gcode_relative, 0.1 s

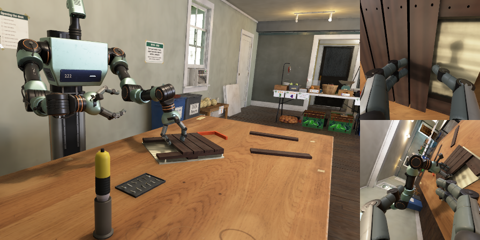R 627 -64 1007, -2 100 -3, 50 -2 -87, 66, tips 0 -42 145, 12 41 146, -12 41 147. L 674 219 815, 12 23 -96, -35 -90 -26, 50, tips 0 34 145, 12 -33 146, -12 -33 146. Base. Camera 1528 -589 1168, -70 68 -21, 69 72 5

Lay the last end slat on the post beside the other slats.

T1 G91 G1 X0.0 Y0.0 Z0.0 A0.0 B0.0 C0.0 S66.1
T2 G91 G1 X0.2 Y-0.8 Z7.9 A0.0 B0.0 C0.0 S50.0
